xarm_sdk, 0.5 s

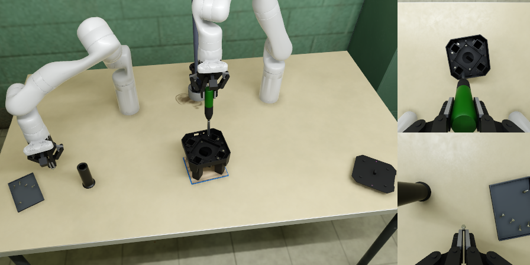R 427 -596 99, 0 1 -100, 25 -97 -1, 2. L 376 -5 332, 0 0 -100, 0 -100 0, 31. Camera 1292 -143 1121, -68 7 -73, 12 99 -1
right.set_servo_cartesian([427.4, -595.5, 99.2, -179.6, -0.3, 14.2])
right.set_gripper_position(18)
left.set_servo_cartesian([375.6, -5.5, 332.3, 180.0, 0.3, 0.0])
left.set_gripper_position(305)

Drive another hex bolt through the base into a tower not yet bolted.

right.set_servo_cartesian([405.5, -490.1, 102.0, -179.6, -15.6, 39.7])
right.set_gripper_position(4)
left.set_servo_cartesian([374.9, -3.0, 331.3, 179.4, -0.2, 0.0])
left.set_gripper_position(208)
